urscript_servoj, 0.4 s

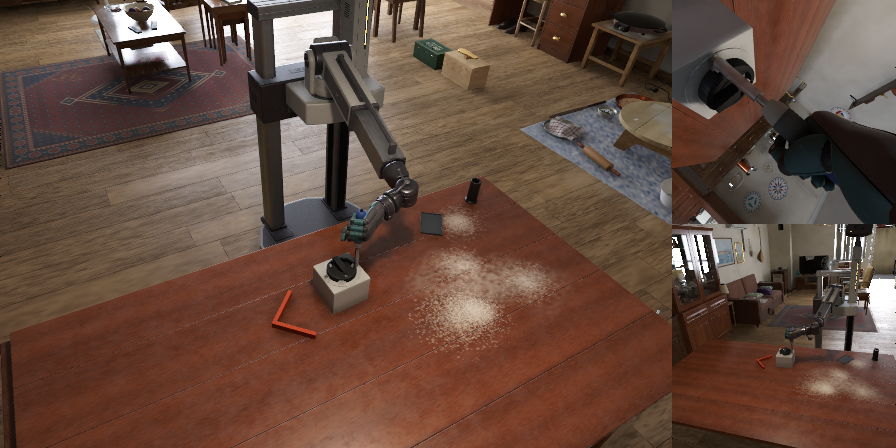R joints 9 80 219 -81 -72 2, 729 -327 999, -48 -87 -11, 87 -46 -18, 0, tips 35 66 102, 19 34 78, 5 29 74, -8 26 68, -20 28 65. Torso joints 678. Base. Camera 1615 -844 1919, -65 38 -66, 47 88 3
servoj([0.1522, 1.3956, 0.219, -1.4191, -1.2512, 0.0389])
rq_move(255)
set_thumb([0.035, 0.066, 0.102])
set_index([0.019, 0.034, 0.078])
set_middle([0.005, 0.029, 0.074])
set_ring([-0.008, 0.026, 0.068])
set_little([-0.020, 0.028, 0.065])
set_torso([0.678])
set_base([0.000, 0.000, 0.0000])

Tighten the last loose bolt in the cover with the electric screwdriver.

servoj([0.1537, 1.4014, 0.219, -1.4145, -1.2500, 0.0342])
set_thumb([0.034, 0.067, 0.101])
set_index([0.019, 0.033, 0.076])
set_ring([-0.008, 0.025, 0.068])
set_little([-0.018, 0.030, 0.052])
